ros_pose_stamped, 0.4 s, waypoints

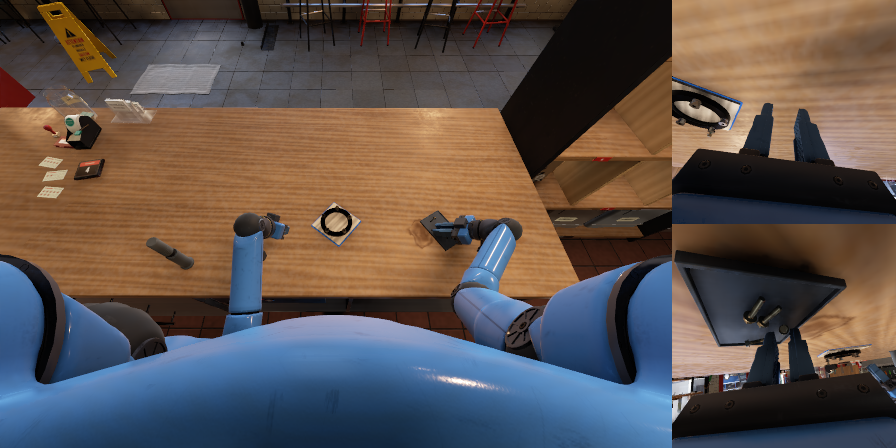R 505 -387 27, 37 60 -71, -85 52 0, 17. L 485 195 75, 43 -16 -89, 34 94 0, 28. Base. Head 0 62. Camera 95 0 846, 47 0 -88, 0 -100 0
right_pose: {position: {x: 0.5052, y: -0.3869, z: 0.0269}, orientation: {x: -0.452, y: 0.806, z: 0.187, w: 0.333}}
right_gripper: {position: 0.0166}
left_pose: {position: {x: 0.4846, y: 0.1949, z: 0.0752}, orientation: {x: 0.170, y: 0.957, z: -0.042, w: 0.230}}
left_gripper: {position: 0.0284}
base: {forward: 0.0000, left: 0.0000, turn_left: 0.000}
head: {pan: 0.001, tilt: 1.083}

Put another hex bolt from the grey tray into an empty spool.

right_pose: {position: {x: 0.5063, y: -0.3882, z: 0.0200}, orientation: {x: -0.452, y: 0.806, z: 0.187, w: 0.333}}
base: {forward: 0.0000, left: -0.0001, turn_left: 0.000}
head: {pan: 0.002, tilt: 1.085}
